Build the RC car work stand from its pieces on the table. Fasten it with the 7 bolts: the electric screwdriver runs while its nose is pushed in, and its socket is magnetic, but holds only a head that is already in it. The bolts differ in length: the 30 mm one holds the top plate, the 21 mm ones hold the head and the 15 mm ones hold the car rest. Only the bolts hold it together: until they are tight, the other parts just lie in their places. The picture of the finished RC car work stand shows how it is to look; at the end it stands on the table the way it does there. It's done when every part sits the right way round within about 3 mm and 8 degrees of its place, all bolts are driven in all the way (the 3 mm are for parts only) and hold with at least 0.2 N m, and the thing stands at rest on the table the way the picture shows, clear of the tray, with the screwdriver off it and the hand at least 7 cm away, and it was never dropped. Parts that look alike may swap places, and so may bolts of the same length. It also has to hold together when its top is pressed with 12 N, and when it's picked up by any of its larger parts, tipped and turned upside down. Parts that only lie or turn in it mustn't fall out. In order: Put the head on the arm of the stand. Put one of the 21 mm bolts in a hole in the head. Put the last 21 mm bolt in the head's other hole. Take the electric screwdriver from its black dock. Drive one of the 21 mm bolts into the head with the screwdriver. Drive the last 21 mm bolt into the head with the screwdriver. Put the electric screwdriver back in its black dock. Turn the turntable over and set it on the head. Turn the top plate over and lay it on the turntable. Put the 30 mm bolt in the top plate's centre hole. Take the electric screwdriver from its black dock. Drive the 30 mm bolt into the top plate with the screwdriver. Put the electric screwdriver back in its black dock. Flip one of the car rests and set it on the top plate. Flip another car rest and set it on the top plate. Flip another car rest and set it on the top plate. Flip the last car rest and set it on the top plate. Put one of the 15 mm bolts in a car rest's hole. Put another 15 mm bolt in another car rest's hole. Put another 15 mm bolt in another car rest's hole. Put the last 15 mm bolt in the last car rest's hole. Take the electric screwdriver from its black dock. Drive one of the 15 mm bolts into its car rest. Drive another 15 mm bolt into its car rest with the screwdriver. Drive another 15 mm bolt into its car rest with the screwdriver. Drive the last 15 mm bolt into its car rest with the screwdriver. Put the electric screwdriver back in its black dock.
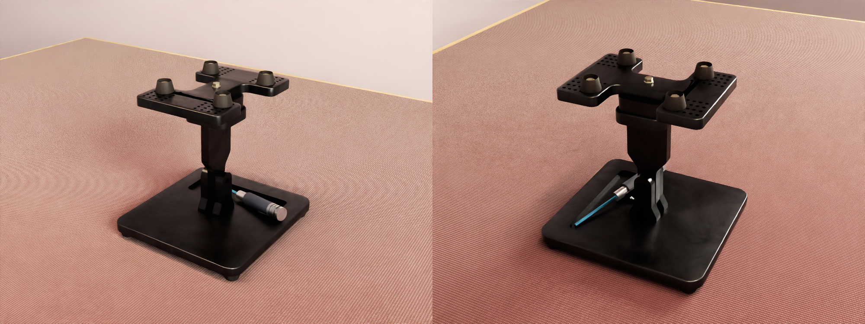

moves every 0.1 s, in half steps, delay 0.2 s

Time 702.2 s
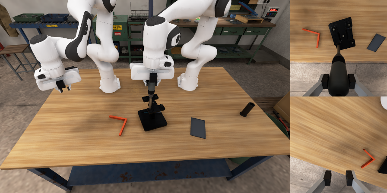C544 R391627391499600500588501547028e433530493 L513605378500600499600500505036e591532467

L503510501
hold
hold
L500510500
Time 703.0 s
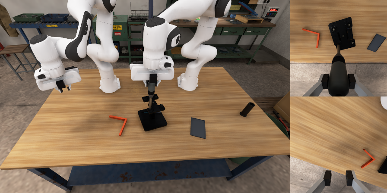C544 R391627391499600500588501547028e433530493 L513606378500600499600500506036e591533467

hold
hold
L502510499
hold
hold
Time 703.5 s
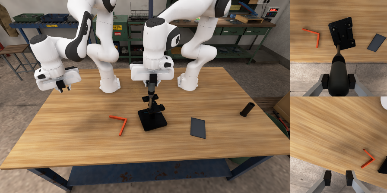C544 R391627391499600500588501547028e433530493 L513606378500600499600500506036e591532467

hold
L501512502
hold
hold
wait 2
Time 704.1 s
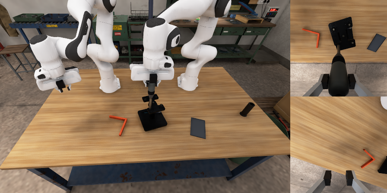C544 R391627391499600500588501547028e433530493 L513606378500600499600500506036e591533467

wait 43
L502508499
L502500499
L500490500
L501480502
L505468503
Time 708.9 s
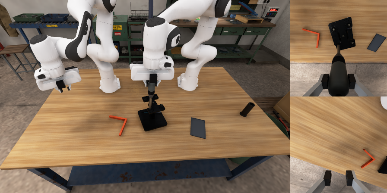C544 R391627391499600500588501547028e433530493 L513606378500600500600500505036e591532467

L514454504
L529460505
L547468509
L559482512
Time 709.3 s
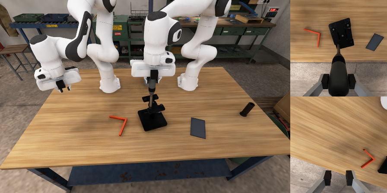C544 R391627391499600500588501547028e433530493 L514600379500600499600500505036e592532469

L561494513
L553508512
L536512507
L518512504
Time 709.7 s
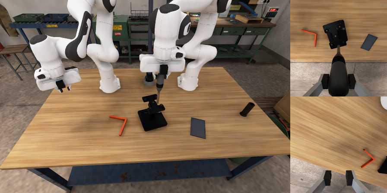C544 R390627391499600500588501547028e433530493 L525596381500600499600500505036e596530478

hold
hold
hold
L500498500
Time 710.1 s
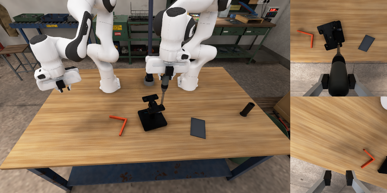C544 R391627391499600500588501547028e433530493 L530599382500600499600500505036e597529481

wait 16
L501502502
L499506504
L498512507
L499514509
L500514506
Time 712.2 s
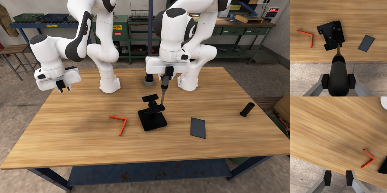C544 R391627391499600500588501547028e433530493 L530599382500600499600500505036e597529481

L499508503
hold
hold
hold
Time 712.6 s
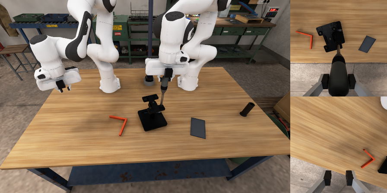C544 R391627391499600500588501547028e433530493 L530602384500600499600500505036e597529482

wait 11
L502500499
hold
L502502499
hold
hold
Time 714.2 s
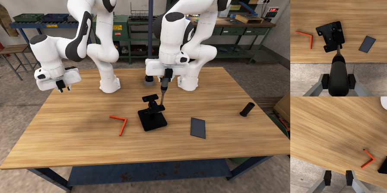C544 R391627391499600500588501547028e433530493 L530603384500600499600500505036e597529482

hold
hold
L500502500
hold
hold
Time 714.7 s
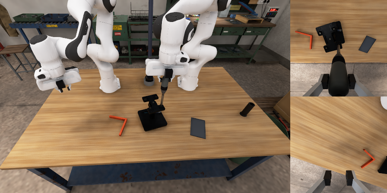C544 R391627391499600500588501547028e433530493 L530603384500600499600500505036e597529482

hold
hold
hold
hold
